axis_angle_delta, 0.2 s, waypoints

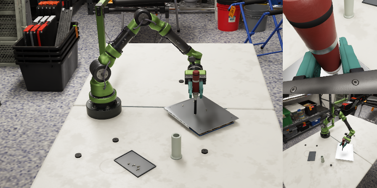R 438 -88 145, 3 -90 -44, -100 -3 0, 34. Camera 422 -1718 1019, -12 87 -47, 99 11 -4

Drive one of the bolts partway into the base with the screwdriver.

position: 0.0 0.1 -0.1; gripper: 0.0
